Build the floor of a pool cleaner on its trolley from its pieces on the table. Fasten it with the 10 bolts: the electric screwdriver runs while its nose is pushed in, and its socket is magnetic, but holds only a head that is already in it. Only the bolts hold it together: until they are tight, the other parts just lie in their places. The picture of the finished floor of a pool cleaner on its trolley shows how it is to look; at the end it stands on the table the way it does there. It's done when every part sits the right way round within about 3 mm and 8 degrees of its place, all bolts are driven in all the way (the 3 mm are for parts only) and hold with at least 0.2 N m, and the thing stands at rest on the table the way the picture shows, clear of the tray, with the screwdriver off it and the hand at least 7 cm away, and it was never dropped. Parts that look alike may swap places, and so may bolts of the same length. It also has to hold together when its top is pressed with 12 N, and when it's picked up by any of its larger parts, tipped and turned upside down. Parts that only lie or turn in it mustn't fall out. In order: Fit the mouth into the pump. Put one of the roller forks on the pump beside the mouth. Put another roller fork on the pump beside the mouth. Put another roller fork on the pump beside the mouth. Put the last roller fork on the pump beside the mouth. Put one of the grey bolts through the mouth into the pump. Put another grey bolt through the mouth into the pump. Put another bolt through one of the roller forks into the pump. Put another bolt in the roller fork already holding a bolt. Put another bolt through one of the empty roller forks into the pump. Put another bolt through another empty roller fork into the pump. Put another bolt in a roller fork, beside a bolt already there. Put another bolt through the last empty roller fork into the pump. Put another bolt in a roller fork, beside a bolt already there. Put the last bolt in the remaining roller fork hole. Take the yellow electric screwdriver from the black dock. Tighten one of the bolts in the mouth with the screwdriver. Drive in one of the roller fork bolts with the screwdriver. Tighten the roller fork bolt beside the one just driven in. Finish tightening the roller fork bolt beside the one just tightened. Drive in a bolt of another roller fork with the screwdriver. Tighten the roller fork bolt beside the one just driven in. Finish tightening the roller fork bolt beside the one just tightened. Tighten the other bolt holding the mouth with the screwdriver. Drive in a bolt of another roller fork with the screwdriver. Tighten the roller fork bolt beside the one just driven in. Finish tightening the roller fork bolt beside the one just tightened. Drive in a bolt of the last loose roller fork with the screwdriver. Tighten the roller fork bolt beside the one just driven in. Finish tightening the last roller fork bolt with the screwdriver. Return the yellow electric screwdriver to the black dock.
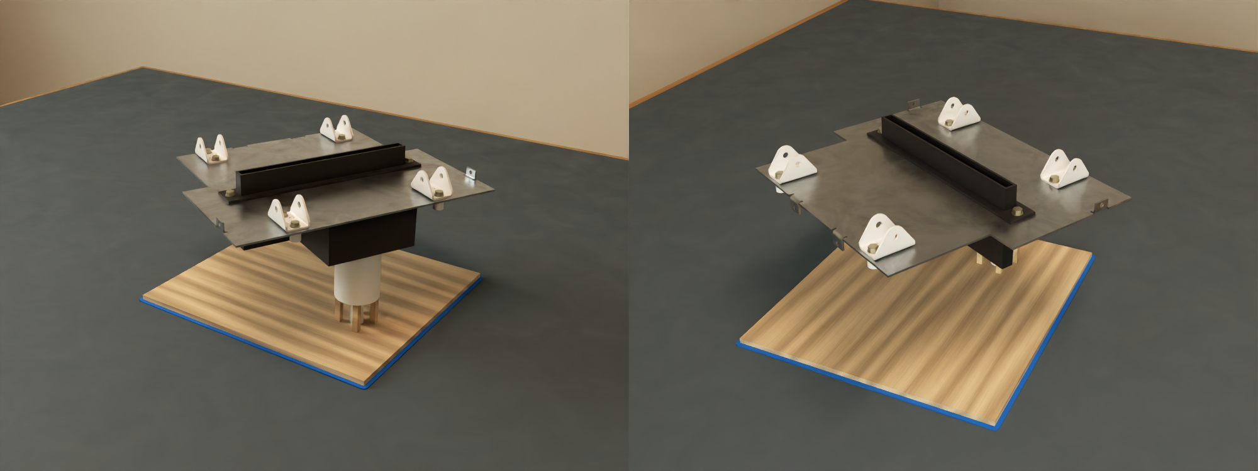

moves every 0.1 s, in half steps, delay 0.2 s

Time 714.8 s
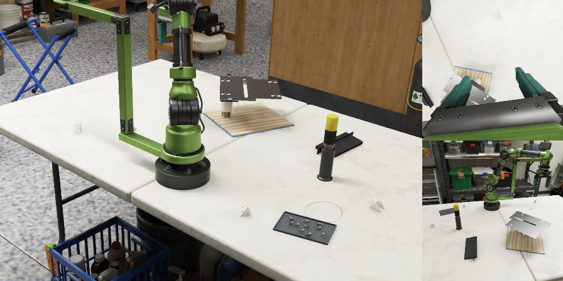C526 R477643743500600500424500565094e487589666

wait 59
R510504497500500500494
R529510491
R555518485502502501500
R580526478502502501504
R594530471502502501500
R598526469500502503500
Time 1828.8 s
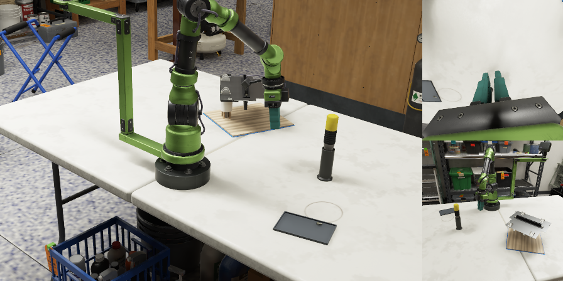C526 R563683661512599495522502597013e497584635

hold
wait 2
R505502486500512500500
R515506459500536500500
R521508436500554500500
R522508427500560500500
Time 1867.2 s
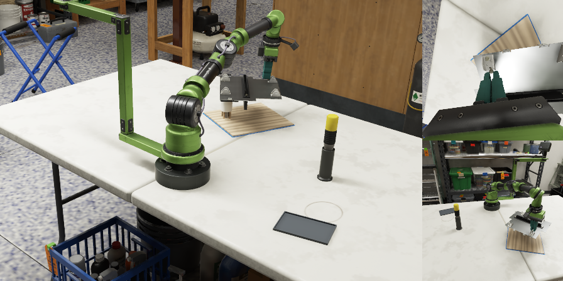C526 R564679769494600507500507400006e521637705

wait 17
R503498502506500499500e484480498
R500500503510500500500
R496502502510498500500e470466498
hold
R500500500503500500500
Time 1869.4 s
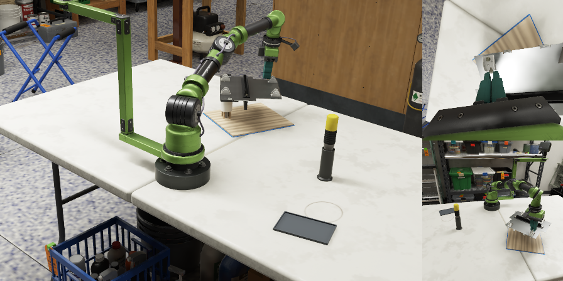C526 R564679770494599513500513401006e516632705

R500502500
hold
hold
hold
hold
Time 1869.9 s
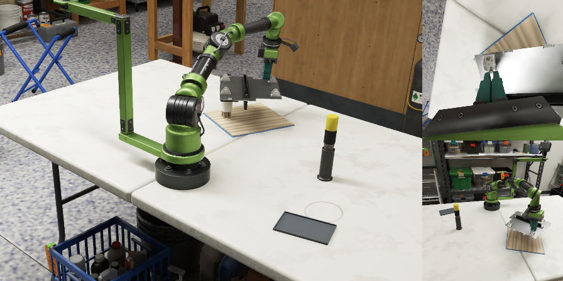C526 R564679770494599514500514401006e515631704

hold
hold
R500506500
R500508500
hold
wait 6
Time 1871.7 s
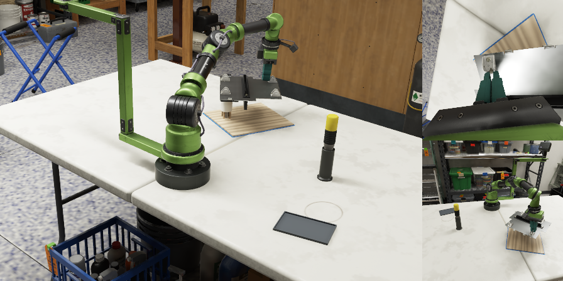C526 R564681770495599514501514401013e514630704

hold
hold
hold
hold
hold
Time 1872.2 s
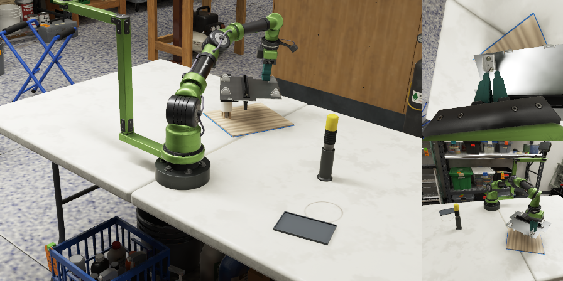C526 R564681770495599514501514401010e514630704

hold
hold
hold
hold
hold
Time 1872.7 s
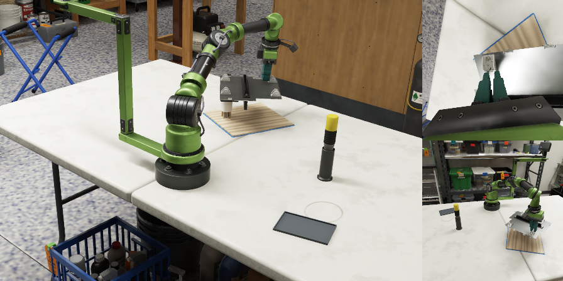C526 R564681770495599514501514401010e514630704

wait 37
R498494499
R492478497
R492466484499504494540e477456484
R504470454499512484540e450422470
R515478424497520476540e433408460
R524486404494524471540
R528490395492526470540
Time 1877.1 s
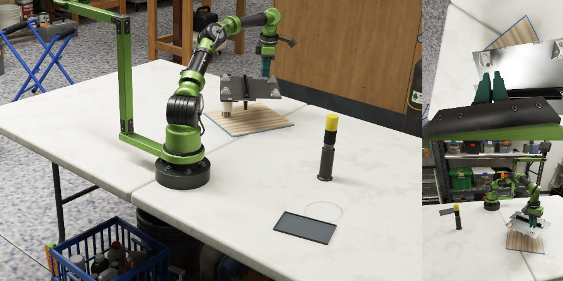C526 R564675763503599514496514401012e505616698

R532494390490528469530
R530496389489528467500
R531498387488528469500e440482481
R530498386485528470500e451486482
R529498388484528471500e465482477
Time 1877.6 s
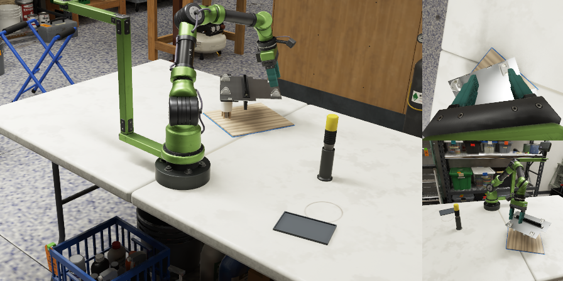C526 R571673735533594503476511403064e488604689

R529496388484526471500e477482477
R530496386481526472500e484486481
R527496387481528472500e488492489
R527496387481528472500e492498497
R525496385480528473500e498504503
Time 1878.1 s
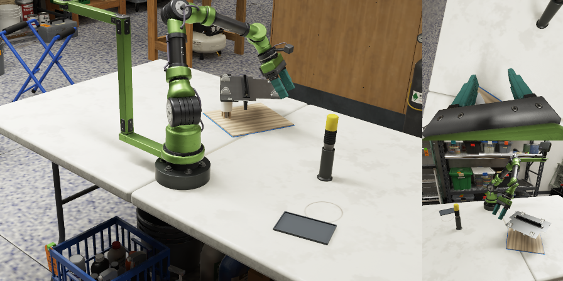C526 R579672705555581479456507410064e482600683

R525496385476528475500e505508513
R524498384475528477500
R521504387475528477500
R520510389475528480500
R521518392474526481500
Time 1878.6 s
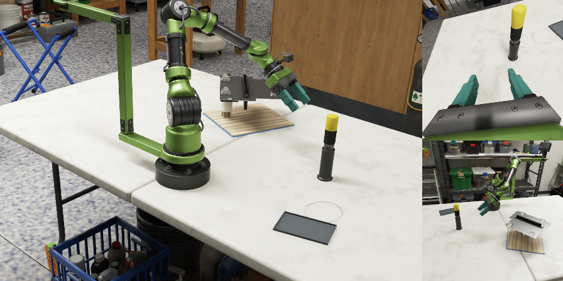C526 R586672675563560451437503423064e482605689

R521524405477522484500
R522526427485514490500
R523524450493506495500
R517518473
R508510489
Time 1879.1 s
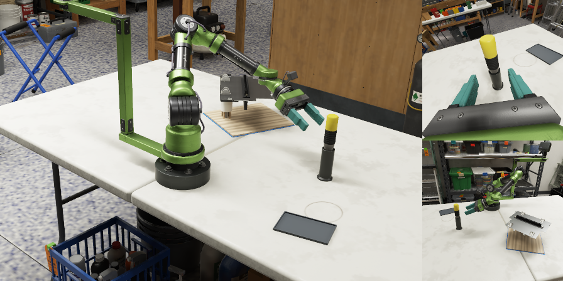C526 R592678650558541430423500436064e491620703

hold
hold
hold
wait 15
R507506493
R520516482
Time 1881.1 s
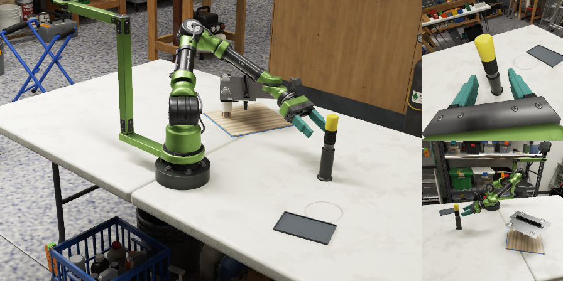C526 R594680648558541430423500436064e493621703

R526518474
R524516473
R524510473
R523504475500500500500
R519502477
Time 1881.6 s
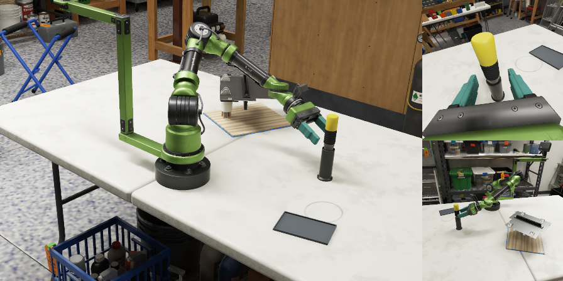C526 R601683641558541430423500436064e501624705

R514500480
R508500489
hold
hold
R500500500500500500460
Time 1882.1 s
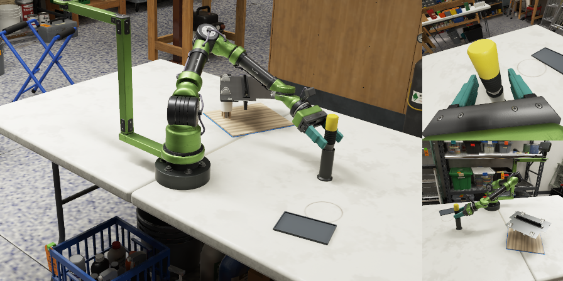C526 R603684638558541430423499436064e505625704

R500500500500500500460
R500500500500500500460
hold
R500500500500500500460
R500500500500500500460
R500500500500500500490
R500500500500500500490
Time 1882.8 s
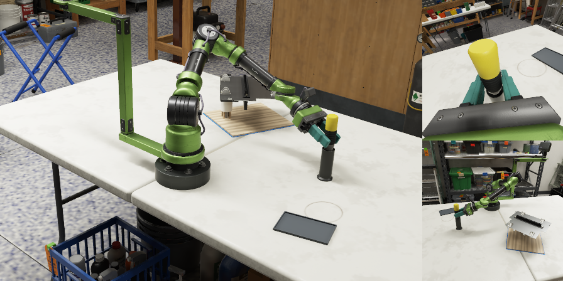C526 R603684638558541430423499436037e505625704

R500500500500500500490
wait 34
Re503492495
Re508478486
Re511468478
Re513462472
Re515460469
Re517460466
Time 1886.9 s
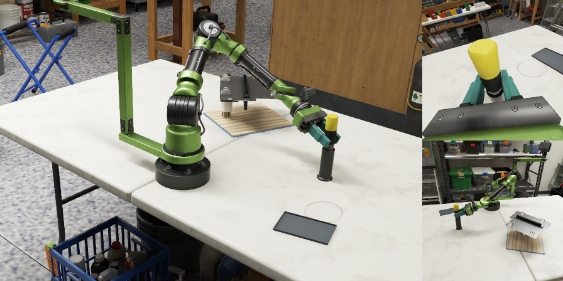C526 R603684638558540429423499436037e507619700

Re518460461
Re520460458
Re523460455
R500490500e515458452
R500470500
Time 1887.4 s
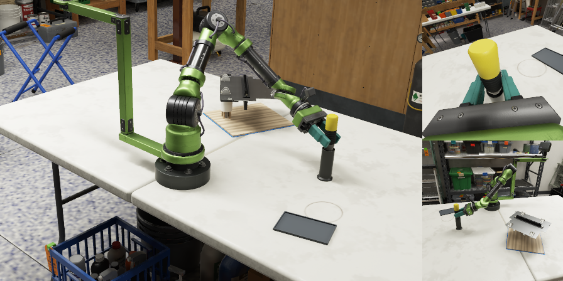C526 R603683638558540429423499436037e513609690

R500448500
R500432500
R500424500
R500422500
R500422500
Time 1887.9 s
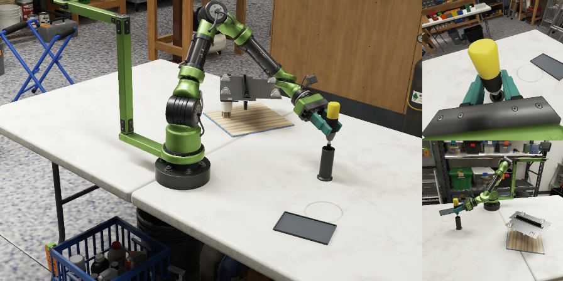C526 R603668638558541430423499436037e508598679

R501422498
R499426504
R493432513500496500500
R485446531498490499500
R474468557498484499500
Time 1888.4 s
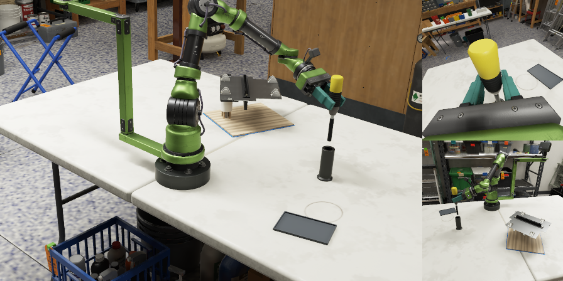C526 R603650639559541431424499435037e501590666

R465484580500480500500
R458492593500476500500
R459496599500474500500
R458498603500474500500e491494474
R458496603500474500500
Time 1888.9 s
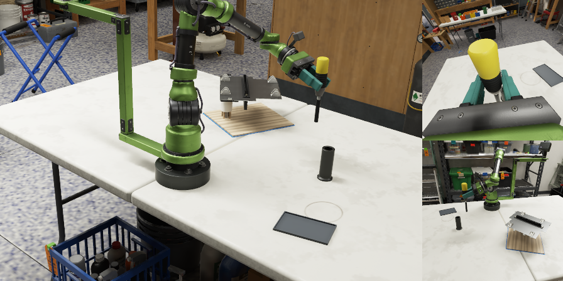C526 R592645663573541445440499420037e494586655

R459496601500474500500e499498487
R457496602500472500500
R452496598500474500500
R445496598500474500500
R440498595500474500500e496500502
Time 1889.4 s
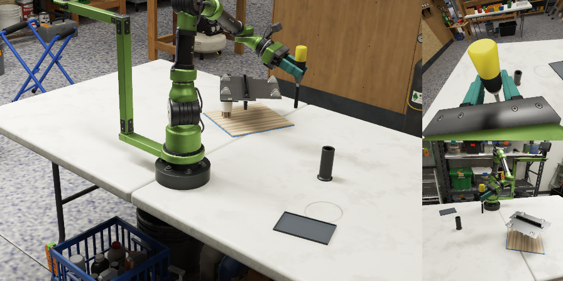C526 R581644687583541462459499409037e492585652

R438498593500472500500
R439498589500474500500
R438498591500474500500
R440498590500474500500e493504520
R447498588500474500500
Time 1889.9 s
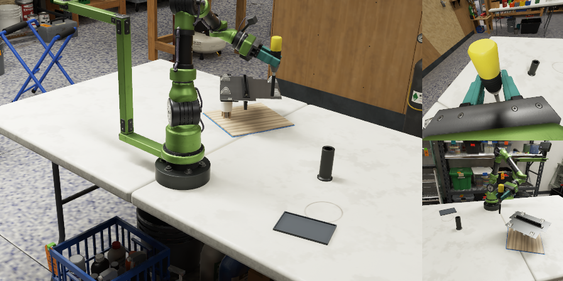C526 R562643714590541486485499401037e490586654

R456498575500478500500
R469502554500484500500
R485506528501492498500
R495508511
R498504503
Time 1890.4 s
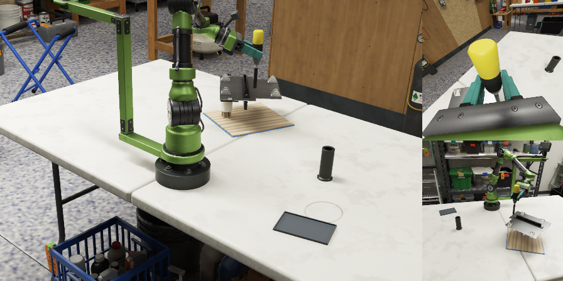C526 R553644728591541499499499400037e488587660

hold
hold
hold
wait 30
R496500499
R486506500
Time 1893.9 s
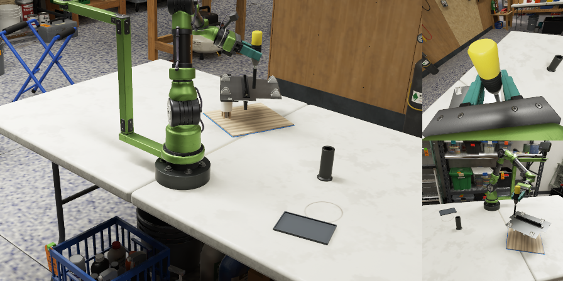C526 R553645728591540499499499400037e488587660

R476510500
R471514499e503500500
R473514500
R484514501
R494516501
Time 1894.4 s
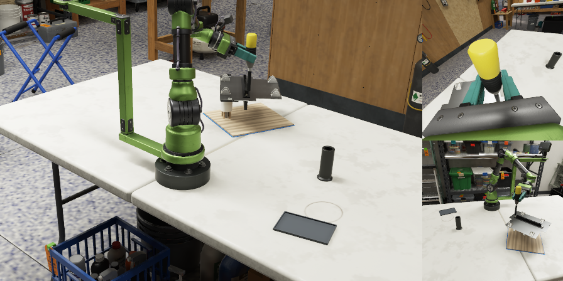C526 R547648728591540499499499400037e488587661

R500514500
R500510500
R498506499
R498506499
R497508500
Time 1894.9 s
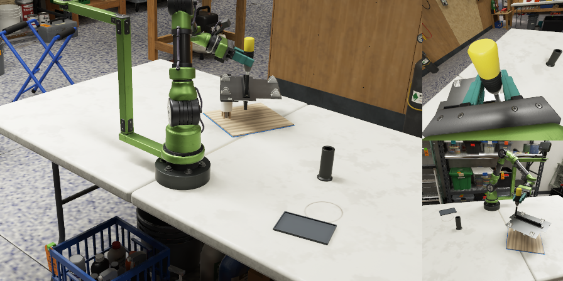C526 R546651728592540499499499400037e487588662

R497510500
R497512500
R498514499
R498514499
R498516499
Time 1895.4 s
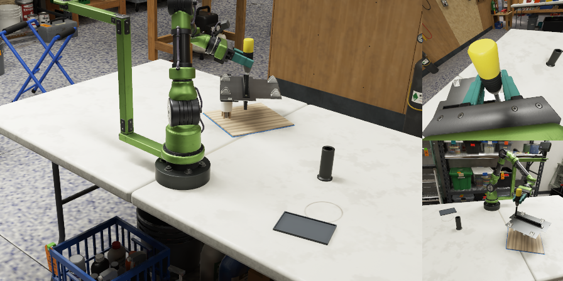C526 R546652728592540499499499400037e487588663

hold
hold
hold
hold
hold
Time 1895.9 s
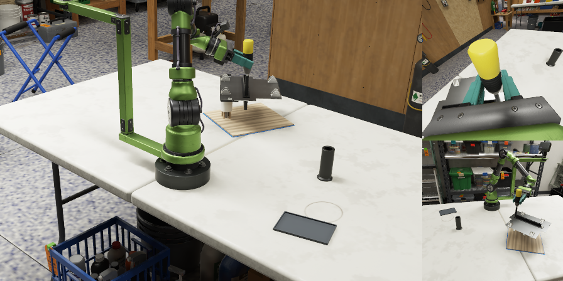C526 R546652728592539499499499400037e487588663

hold
hold
hold
hold
hold
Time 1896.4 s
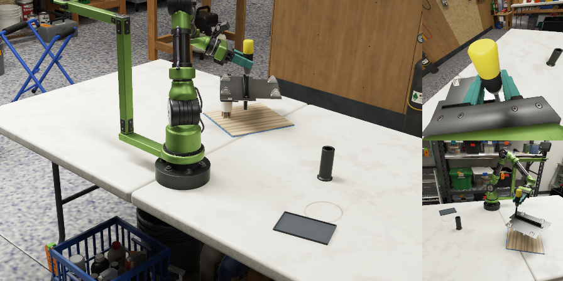C526 R546653728592539499499499400037e487588663

R500508500
R499510502
hold
R497510500500498503500
hold
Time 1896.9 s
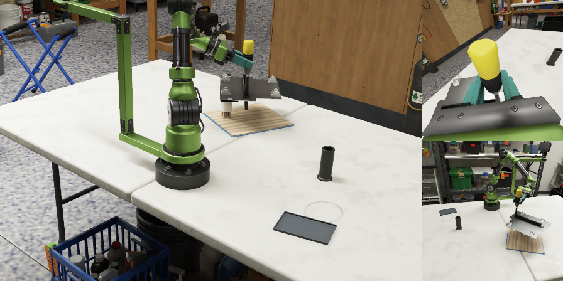C526 R546653728592539499499499400037e487588664

hold
hold
R497510500
hold
R497510500
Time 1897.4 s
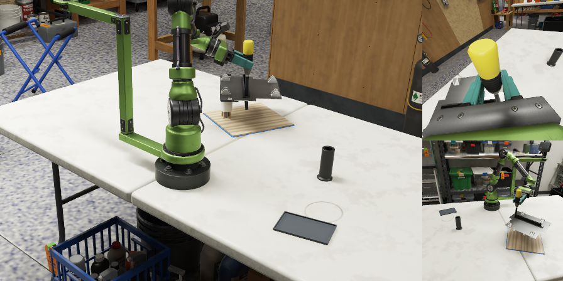C526 R546653728592539499500499400037e487588663

hold
R498512499
hold
hold
R497512500
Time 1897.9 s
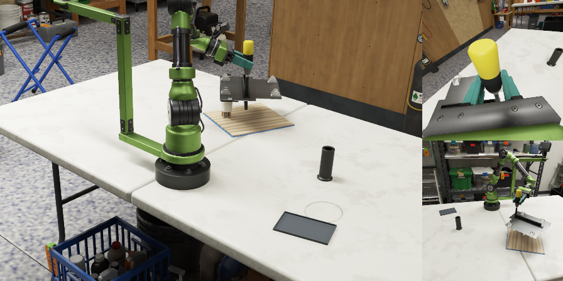C526 R546653728592540500500499400037e487588663

hold
hold
hold
R501512498500502503490
R501512498499502502490
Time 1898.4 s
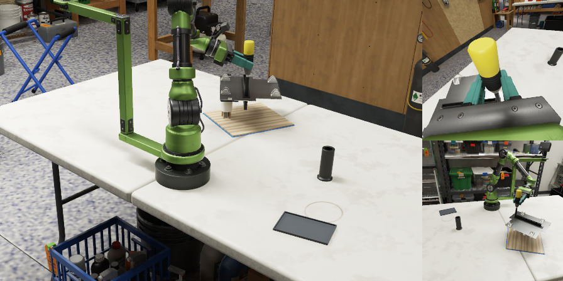C526 R546654729592540501501500400034e487588663

R501512498499502502490
hold
hold
hold
hold
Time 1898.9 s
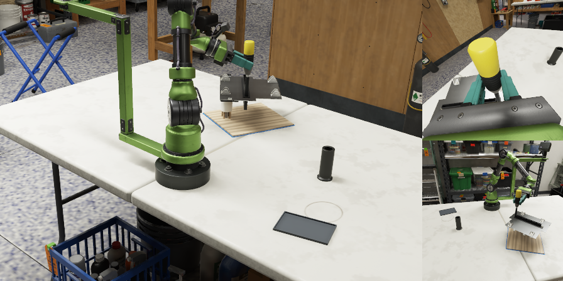C526 R546654729592540499500500400034e487588664

hold
hold
hold
hold
hold
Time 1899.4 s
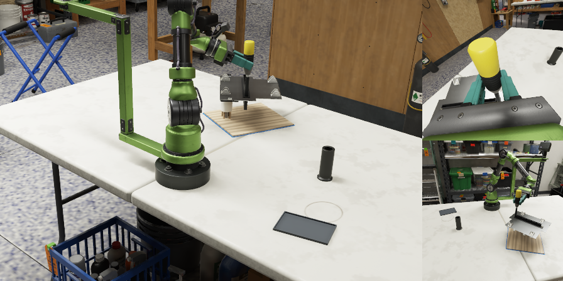C526 R546654729592540499500500400034e487588664

hold
hold
hold
hold
hold
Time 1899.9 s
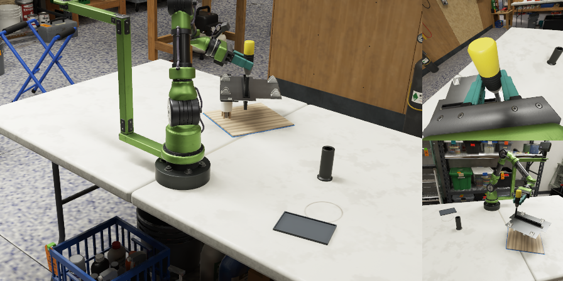C526 R546654729592540499499500400034e487588664

hold
hold
hold
hold
hold
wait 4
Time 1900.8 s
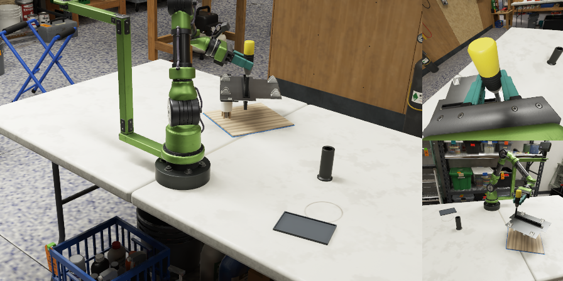C526 R546654729592540499499500400034e487588664

hold
hold
hold
hold
hold
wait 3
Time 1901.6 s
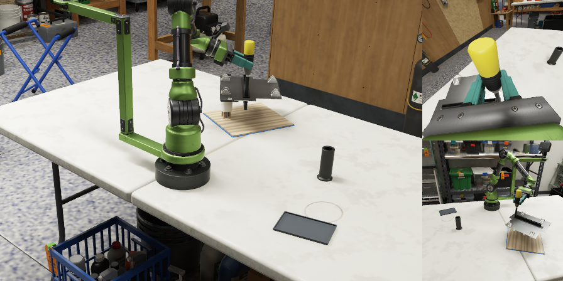C526 R546654729592540499499500400034e487588664

hold
hold
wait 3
R500506497
R500492497
R498472499
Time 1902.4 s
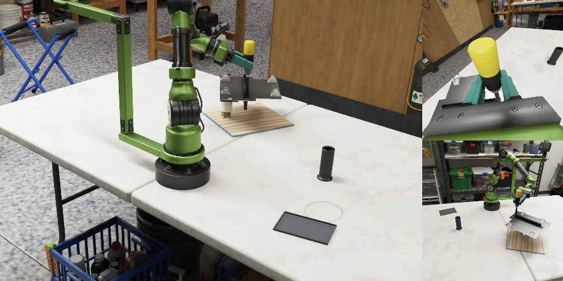C526 R546653728592540500500500400034e487588664

R498452499
R490442503
R470458511
R447476519
R428492525e494506518
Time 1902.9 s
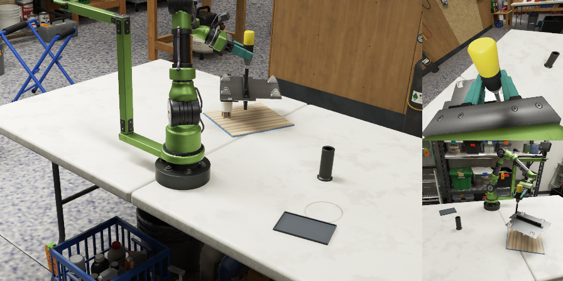C526 R543643729591541499499499400034e487587659

R425502525498500499500
R436508521
R452510515e495508521
R474510509
R493508503
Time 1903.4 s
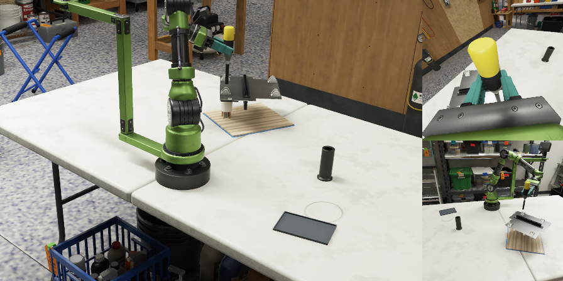C526 R526644735591541499500498400034e485589665

hold
R500502500
hold
hold
hold
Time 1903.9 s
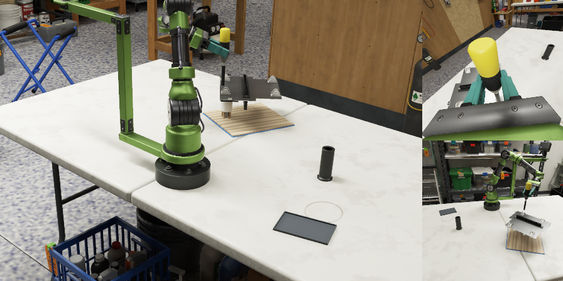C526 R525645735591541499499498400034e485589666

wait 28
R500500500
R499510502
R499522502
R499524502
R500520500
R500514500
R500510500
